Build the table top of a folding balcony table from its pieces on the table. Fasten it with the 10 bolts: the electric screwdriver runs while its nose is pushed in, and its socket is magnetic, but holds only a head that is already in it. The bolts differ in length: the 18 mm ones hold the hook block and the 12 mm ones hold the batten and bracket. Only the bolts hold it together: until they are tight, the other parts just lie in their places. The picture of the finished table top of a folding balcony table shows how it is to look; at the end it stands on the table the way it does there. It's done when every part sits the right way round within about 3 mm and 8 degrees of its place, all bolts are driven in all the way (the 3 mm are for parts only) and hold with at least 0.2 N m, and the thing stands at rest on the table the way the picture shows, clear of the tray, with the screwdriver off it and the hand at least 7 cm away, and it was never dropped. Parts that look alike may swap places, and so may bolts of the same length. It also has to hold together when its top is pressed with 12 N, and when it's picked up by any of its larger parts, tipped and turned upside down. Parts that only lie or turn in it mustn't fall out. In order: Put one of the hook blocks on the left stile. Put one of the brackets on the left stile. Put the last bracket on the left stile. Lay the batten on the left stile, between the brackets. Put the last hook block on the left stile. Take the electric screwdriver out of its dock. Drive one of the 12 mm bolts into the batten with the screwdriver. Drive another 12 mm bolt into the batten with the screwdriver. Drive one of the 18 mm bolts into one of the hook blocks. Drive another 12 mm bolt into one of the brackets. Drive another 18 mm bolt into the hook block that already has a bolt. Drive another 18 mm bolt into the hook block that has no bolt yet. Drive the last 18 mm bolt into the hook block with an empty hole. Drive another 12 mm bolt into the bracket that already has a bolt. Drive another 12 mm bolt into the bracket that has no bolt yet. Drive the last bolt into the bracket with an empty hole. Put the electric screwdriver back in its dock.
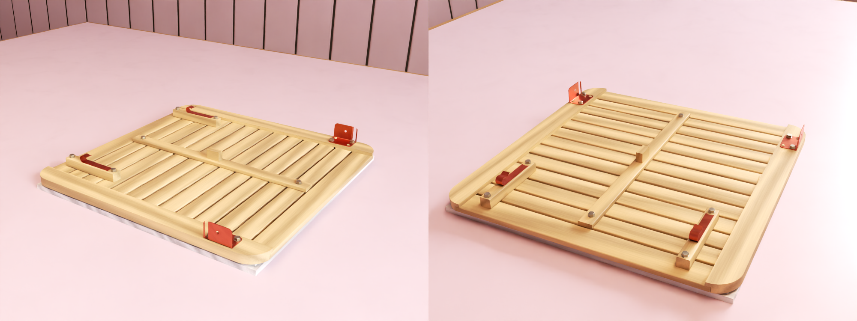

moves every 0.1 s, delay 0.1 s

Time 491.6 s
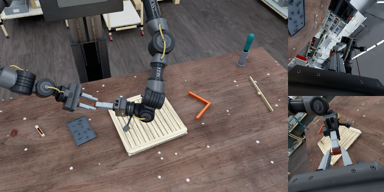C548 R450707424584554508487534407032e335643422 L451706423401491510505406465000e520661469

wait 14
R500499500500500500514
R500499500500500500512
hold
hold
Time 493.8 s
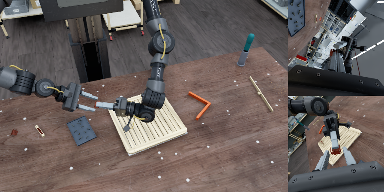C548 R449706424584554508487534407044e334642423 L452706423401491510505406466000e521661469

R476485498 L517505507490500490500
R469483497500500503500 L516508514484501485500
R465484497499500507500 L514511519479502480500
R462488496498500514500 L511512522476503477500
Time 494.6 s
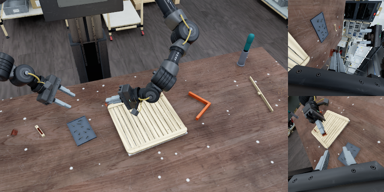C548 R424700422563577507478526406044e322624423 L461713435409542508460409513000e546657481

R458509492497500534500 L504513522478513474500
R458509491497500533500e541470478 L504514523479515474500
R459509491496500531500 L505514522481517474500e499485488
R462507491497500527500 L504515522483518474500
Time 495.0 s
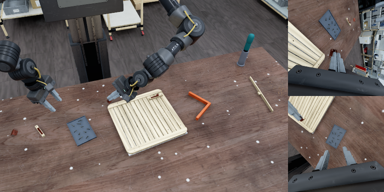C548 R406704418521598502470509405044e336610414 L462720445434575506437440549000e552651481

R466503491498500521500 L503513521484519474500
R471504494499500514500 L502518523486520473500
R478502496 L502517522488521473500
R487501498499500503500 L502519522490521473500
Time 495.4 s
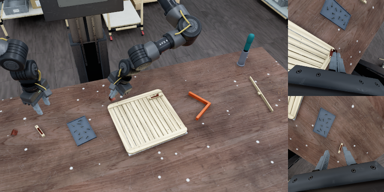C548 R396704416502600500469501405044e342606412 L463725452460592503437471572000e547647475

L503522522492522474500e449495467
L502525518495519477500e447493469
L501528512497515482500
L500527507498509488500
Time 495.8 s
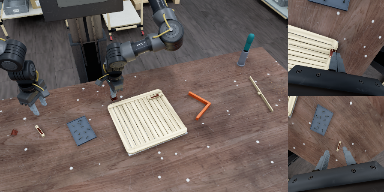C548 R394705415501600500468500405044e341606412 L464733460492600500453496588000e529645463

L500526504
L501519502
L501514501
L501507500
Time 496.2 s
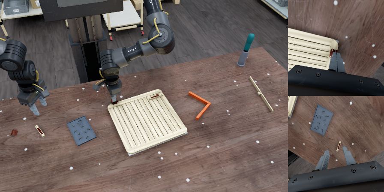C548 R394705415500600500469500405044e341606412 L464743461500600499458501591000e520650462

L500503501
hold
hold
hold
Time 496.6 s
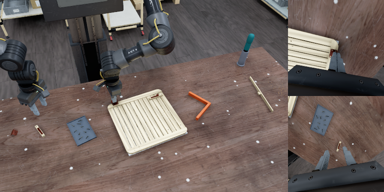C548 R394705415500600500469500405044e341606412 L464744461499600499458501591000e520650462

L500500500
hold
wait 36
L501501501500501500500
L502503501
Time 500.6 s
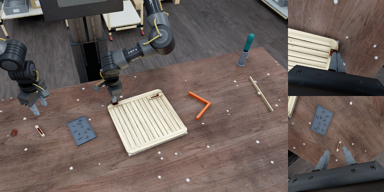C548 R394705415500600500468500405044e341606412 L464744461499600499458501591000e520650462

L502504501500501499500
L501504500
L500503500
L500503500
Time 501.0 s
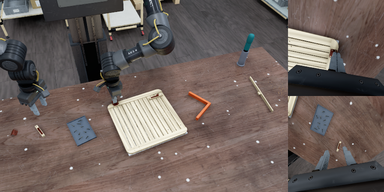C548 R394705415500600500468500405044e341606412 L465745461500600499459501591000e520651462

L500502500
L500502500
hold
hold
hold
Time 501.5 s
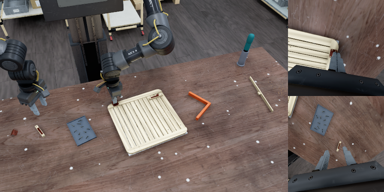C548 R394705415500600500468500405044e341606412 L465746461500600499459501591000e520651463

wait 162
L500501500500500500514
L500501500500500500511
hold
hold
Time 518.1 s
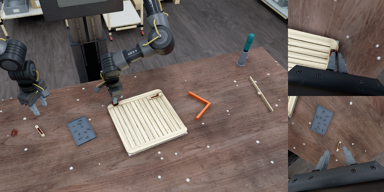C548 R394705415500600500468500405044e341606412 L465746461500600499459501591012e520651463

hold
R496502501500499500500 L500495500
R490504501 L500488500
R480509502500498500500 L502476500500501500500e503481491
R470513502500497500500 L504467500500502500500e504467484
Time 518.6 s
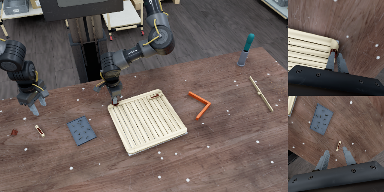C548 R393705416500600500469500405044e339606413 L465744461500600499459501591011e520650462

R460518502500494500500 L513459499500505500500
R453521502500491500500 L522455498500509500500e519452487
R450524503500489500500 L533456497501513500500e529446492
R450526503499488501500 L542462498501517500500
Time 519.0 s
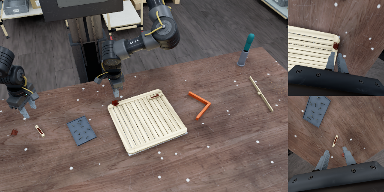C548 R376713416500600500478500402044e323611420 L470727461500600498467502595011e527631456

R451530504499488501500 L549468498501519500500
R454533503499487500500 L553472497500519500500
R459539503500488500500e474522523 L555476495500519500500
R465542502500489500500 L555479494500518500500
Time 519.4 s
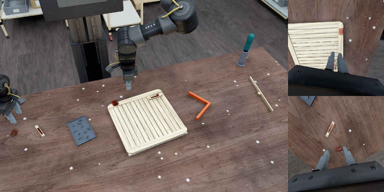C548 R360723417500600499492499400044e313615427 L486716460499600499488501599011e541620460

R473543502500492500500 L556482494501517499500
R481540501499495500500 L556484495501515499500
R491533500499497500500 L550487496500512500500
R497524500 L543488497500508500500
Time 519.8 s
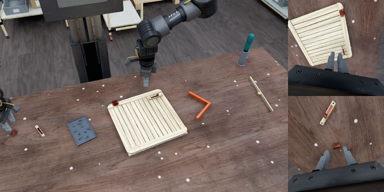C548 R349739418500600500504500400044e309624432 L507709458500600499511501599011e559611473

R500516500 L532491497500505500500
R500510500 L523493497
R499506500 L513496498
hold
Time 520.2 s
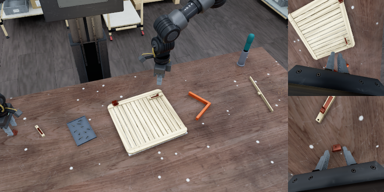C548 R348747418500600499505499400044e311629432 L521705457499600499519501598011e568607483

hold
hold
hold
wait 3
R500500500
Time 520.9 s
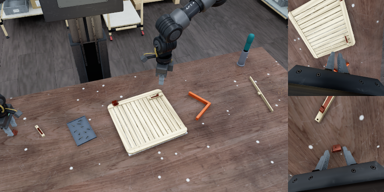C548 R348747418500600499505499400044e311629432 L523705456499600499519501598011e569607484

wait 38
R500503500
R500507500501501499500
R500509500
R499508500
R500506500500501500500
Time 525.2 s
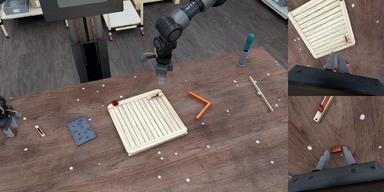C548 R348750418500600500504500400044e312630432 L523705456499600499519501598011e569607484

R500504499
hold
R500501500
R500501501500500500460
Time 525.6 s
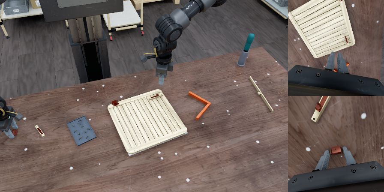C548 R348751417500600500503500400044e312632431 L523705456499600499519501598011e569607484

R500501501500500500460
R500500500500500500460
R500500500500500500468
hold
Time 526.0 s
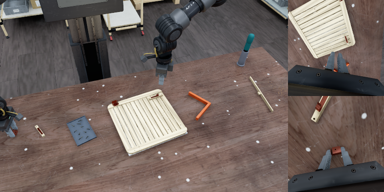C548 R348752418500600500503500400032e312632431 L522705456499600499519501598011e569607484

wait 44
R500499500 L499500500
R500494500 L495500497500499501500
R500487500 L489500494500497502500
R502476500500499499500 L483499490499491505500
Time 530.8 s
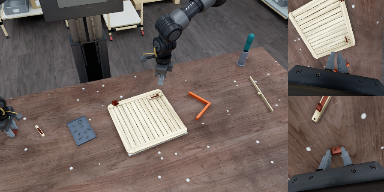C548 R348750418500600500503500400032e312631431 L521705456499600499518501598011e569607483

R507467500501499498500 L479498488498484509500
R518460502502498493500 L477498486498477513500
R530458504504498489500 L477498486499473516500
R542460505505497484500 L478497487500471518500
